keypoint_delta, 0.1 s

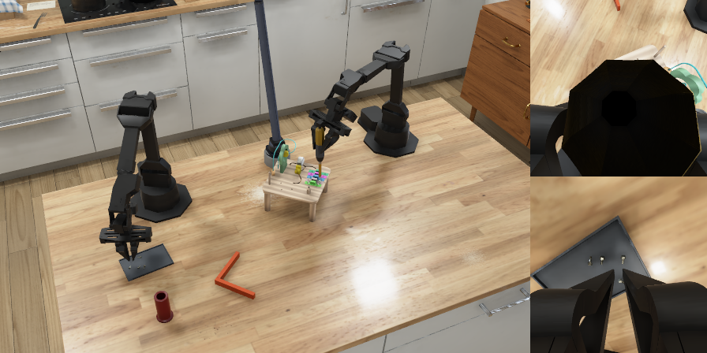R -431 1270 1193, 0 100 0, -100 0 -2, 9. L 160 1069 1475, -33 90 -27, -66 -2 75, 28. Camera 1310, -1 63 78, 100 1 0

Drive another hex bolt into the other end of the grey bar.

R498507499499501500499501500 L500500500503500496496500504
